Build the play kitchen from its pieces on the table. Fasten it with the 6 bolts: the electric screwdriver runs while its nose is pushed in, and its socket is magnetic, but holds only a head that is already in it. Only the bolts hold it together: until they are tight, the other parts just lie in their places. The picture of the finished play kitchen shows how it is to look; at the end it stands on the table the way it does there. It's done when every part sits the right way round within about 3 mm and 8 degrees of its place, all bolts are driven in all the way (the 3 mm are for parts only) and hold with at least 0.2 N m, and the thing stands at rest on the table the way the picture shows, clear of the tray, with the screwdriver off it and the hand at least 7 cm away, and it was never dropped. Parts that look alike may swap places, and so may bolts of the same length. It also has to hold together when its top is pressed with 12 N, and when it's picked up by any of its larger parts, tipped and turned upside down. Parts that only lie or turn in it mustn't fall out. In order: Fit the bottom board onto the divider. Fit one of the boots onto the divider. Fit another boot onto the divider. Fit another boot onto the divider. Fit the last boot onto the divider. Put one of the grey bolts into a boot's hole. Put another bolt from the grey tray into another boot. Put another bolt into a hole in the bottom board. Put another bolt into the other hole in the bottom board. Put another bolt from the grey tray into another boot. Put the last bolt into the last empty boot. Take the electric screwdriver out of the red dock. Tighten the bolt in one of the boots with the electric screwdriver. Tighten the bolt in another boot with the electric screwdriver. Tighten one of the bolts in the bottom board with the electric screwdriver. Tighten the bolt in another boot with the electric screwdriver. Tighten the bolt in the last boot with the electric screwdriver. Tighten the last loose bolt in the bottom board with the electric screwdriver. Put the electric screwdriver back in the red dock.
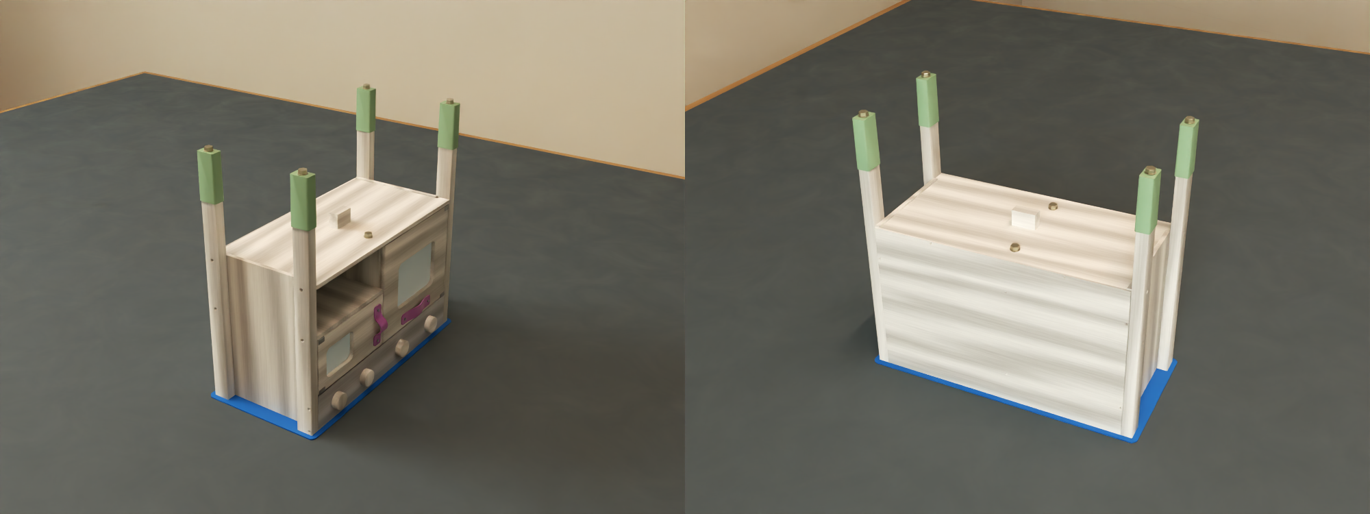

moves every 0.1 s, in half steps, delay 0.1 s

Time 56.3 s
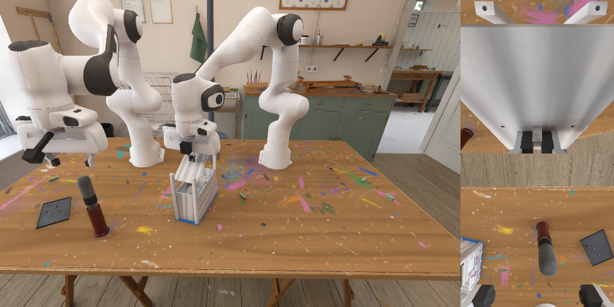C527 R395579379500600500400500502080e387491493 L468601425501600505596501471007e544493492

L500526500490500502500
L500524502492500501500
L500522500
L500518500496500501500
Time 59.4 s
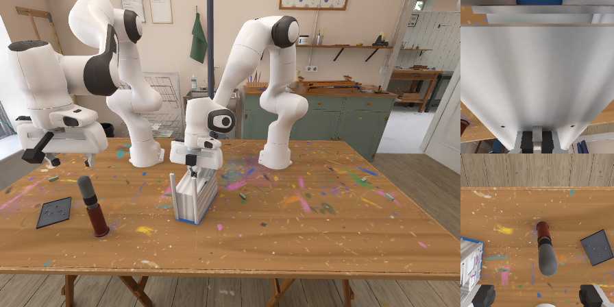C527 R395579379500600500400500502080e387491493 L468618426491596474595501470007e540495490

L498510498490500502500
L498508498492500501500
L498508498492500503500
L498508500492500503500
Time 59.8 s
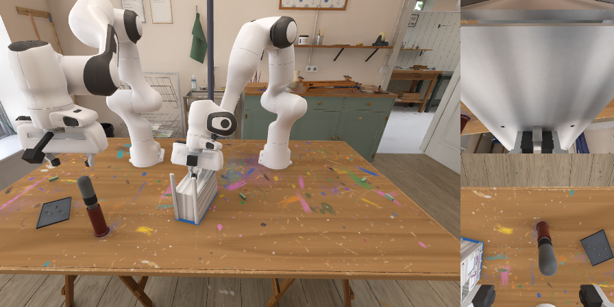C527 R395579379500600500400500502080e387491493 L468621426489593466595501470007e538496490

L500506500494502501500
L504504499
L506502499500500500500
L508502499
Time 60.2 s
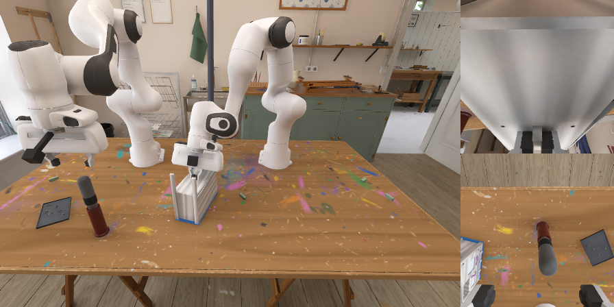C527 R395579379500600500400500502080e387491493 L468622426487592462595501469007e536497490

hold
L504502499
hold
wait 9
L500502500500500500515
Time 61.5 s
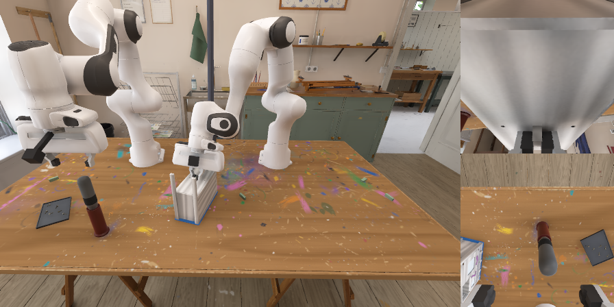C527 R395579379500600500400500502080e387491493 L469622426487592462595501470007e537496490

hold
hold
hold
hold
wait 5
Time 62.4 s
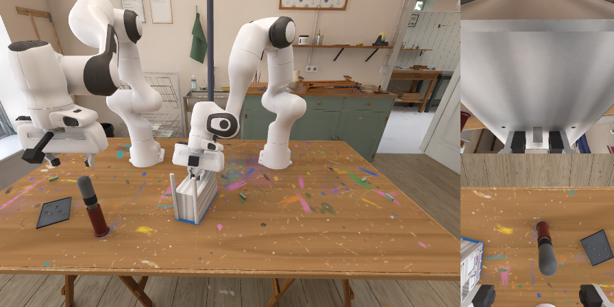C527 R395579379500600500400500502080e387491493 L468622426487592462595501470021e536497490

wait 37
L500494500
L498482500
L498462498
L500444498502496500508
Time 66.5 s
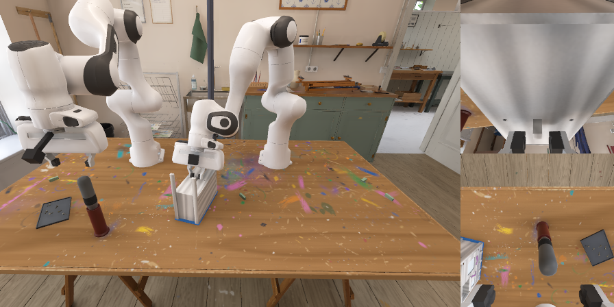C527 R395579379500600500400500502080e387491493 L468619426487592462595501470022e538496491

L517440503506490497500
L541452511511480496500
L558472516518474497500
L566490517520470497500
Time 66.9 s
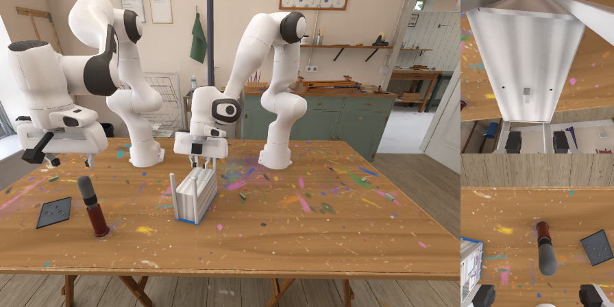C527 R395579379500600500400500502080e387491493 L474608427492594466598501480030e548491497

L568504519520468497500
L566510519520468499500
L564512517520468501500
L564514515520468501500
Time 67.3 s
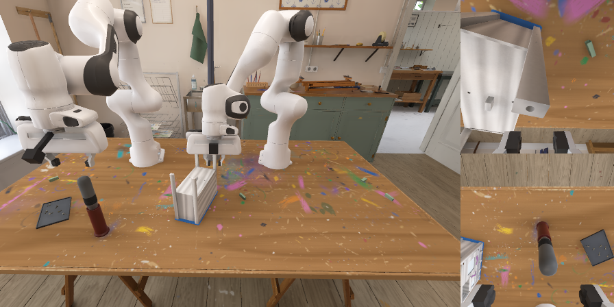C527 R395579379500600500400500502080e387491493 L488609431499598480600502503030e556489501

L562518516518470501500
L560524516519470503500
L557530514519470503500
L553534513519470505500
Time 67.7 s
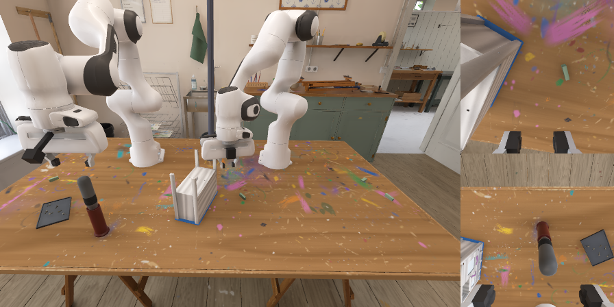C527 R395579379500600500400500502080e387491493 L500613434500600494597502526030e561488503

L547544512519470505500
L539552512517470507500
L530560509515472507500
L525566506511476506500
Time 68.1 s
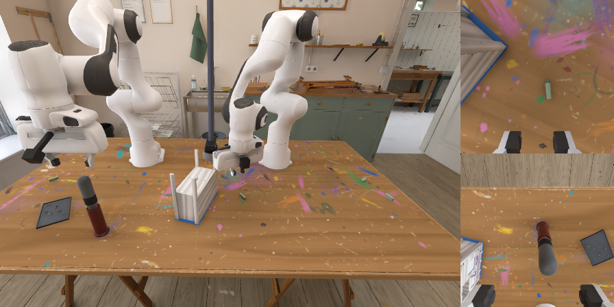C527 R395579379500600500400500502080e387491493 L510622437495600507588501547030e559489500

L519564505509484503500
L511554504504492501500
L505540503e452516480
L500530502
